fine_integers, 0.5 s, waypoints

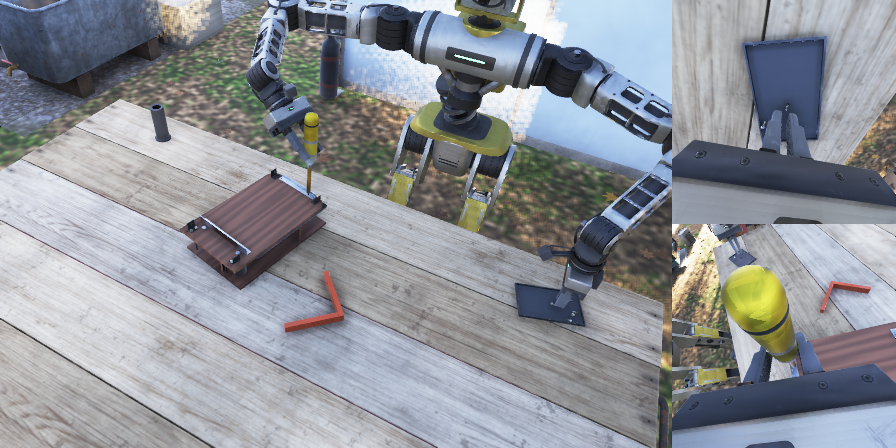R 416 -263 215, 20 74 -65, 97 -26 0, 33. L 403 386 35, 0 0 -100, -100 0 0, 9. Base. Camera 1273 182 921, -66 -28 -70, -44 90 6
41561,-26273,21509,-19554,-14946,-9052,3318,40271,38585,3450,-22205,22161,19,906,0,0,0

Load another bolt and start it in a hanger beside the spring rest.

41465,-26341,21113,-19544,-14938,-9081,2366,40259,38591,3453,-22205,22162,12,953,0,1,1
